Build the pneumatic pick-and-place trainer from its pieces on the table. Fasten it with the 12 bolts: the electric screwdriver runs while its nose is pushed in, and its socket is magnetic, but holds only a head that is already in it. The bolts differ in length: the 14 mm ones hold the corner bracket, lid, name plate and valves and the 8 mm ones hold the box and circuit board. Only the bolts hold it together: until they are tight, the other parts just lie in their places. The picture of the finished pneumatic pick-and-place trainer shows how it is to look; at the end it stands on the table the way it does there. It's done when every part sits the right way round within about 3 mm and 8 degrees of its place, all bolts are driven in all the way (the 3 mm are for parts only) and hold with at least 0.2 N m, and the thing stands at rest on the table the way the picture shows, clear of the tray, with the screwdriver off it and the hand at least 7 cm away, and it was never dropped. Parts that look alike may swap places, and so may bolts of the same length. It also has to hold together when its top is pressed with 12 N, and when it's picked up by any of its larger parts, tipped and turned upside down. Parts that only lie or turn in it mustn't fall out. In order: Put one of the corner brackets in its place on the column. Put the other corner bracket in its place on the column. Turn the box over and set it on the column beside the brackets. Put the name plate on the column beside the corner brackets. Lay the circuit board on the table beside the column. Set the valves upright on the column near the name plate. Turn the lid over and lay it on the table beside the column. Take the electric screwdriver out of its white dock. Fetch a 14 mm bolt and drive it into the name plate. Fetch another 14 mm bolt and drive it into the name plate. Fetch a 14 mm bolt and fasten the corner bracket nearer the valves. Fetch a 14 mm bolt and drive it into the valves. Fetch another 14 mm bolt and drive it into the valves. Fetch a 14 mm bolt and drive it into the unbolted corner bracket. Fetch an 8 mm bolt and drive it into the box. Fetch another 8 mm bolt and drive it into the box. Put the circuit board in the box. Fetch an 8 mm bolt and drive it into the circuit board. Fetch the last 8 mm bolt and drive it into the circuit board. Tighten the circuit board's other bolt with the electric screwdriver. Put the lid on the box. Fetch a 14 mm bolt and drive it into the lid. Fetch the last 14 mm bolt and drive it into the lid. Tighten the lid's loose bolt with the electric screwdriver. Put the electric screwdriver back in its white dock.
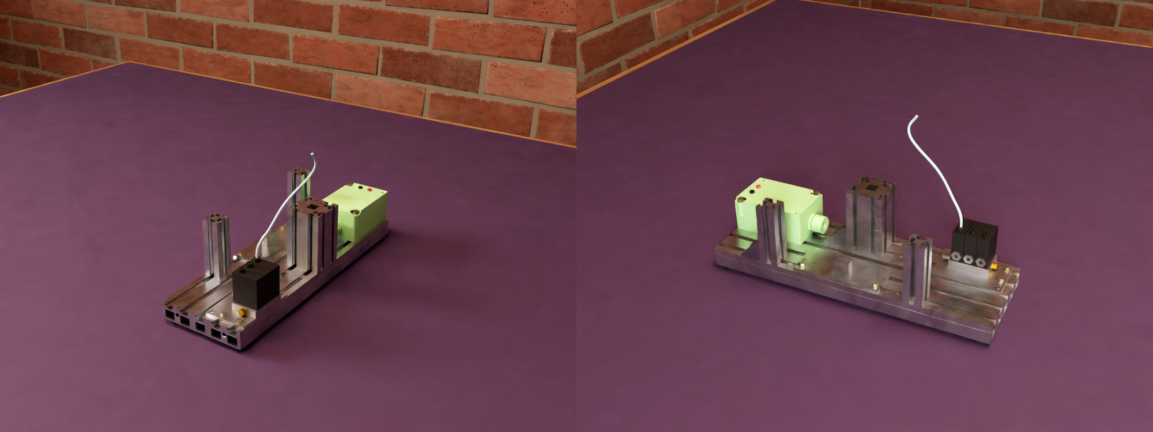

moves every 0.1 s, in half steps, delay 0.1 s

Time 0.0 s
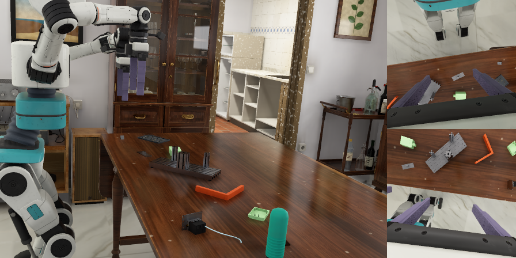C512 R451550615499600501532501405128e400490561 L426567690500600500467500594128e396512757

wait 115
R501500494500502500500
R502498489500504500500
R502498483500508497500
R500498477500510497500e483504488
R501498472500512497500
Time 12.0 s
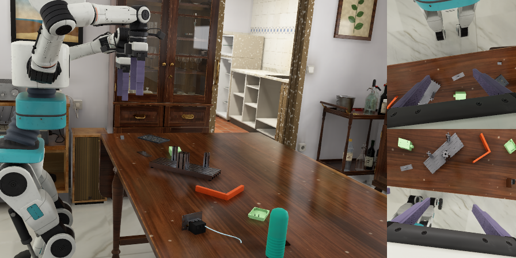C512 R451550613500600501528501404128e399492560 L426567690500600500467500594128e396512757

R500498467500514497500e479508483
R499500463502516496500
R499502458502518496500e473514478
R499504456503520498500
R497504457503522498500e473520478
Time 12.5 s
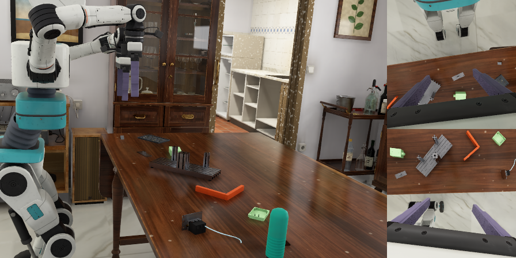C512 R451550602503600503513503401128e392495554 L426567690500600500467500594128e396512758

R495510456503522498500
R493512458504522499500e475528477
R494516462506522501500
R493520465506522501500
R494526469506520501500
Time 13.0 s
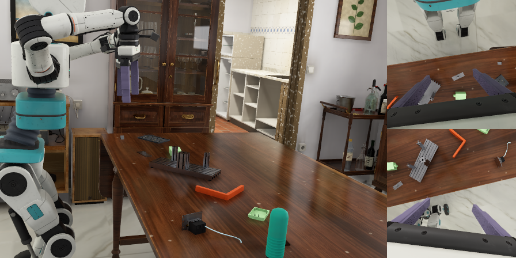C512 R450553591506600508492508401128e385503547 L426567690500600500467500594128e396512758

R495528476507518500500
R495528484507518502500e489544483
R497530490507516502500e499548486
R499532496507514502500e506550488
R501532504505510504500e511548492
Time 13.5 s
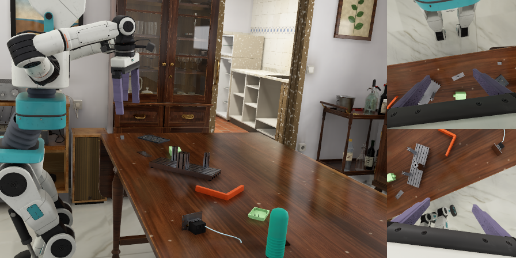C512 R449561586507599514475516404128e382516542 L426567690500600500467500594128e396512758

R504530512505508504500e519546495
R508528517504508502500e523544497
R510524520501506502500e527538502
R511520524498504501500e529534505
R511516527
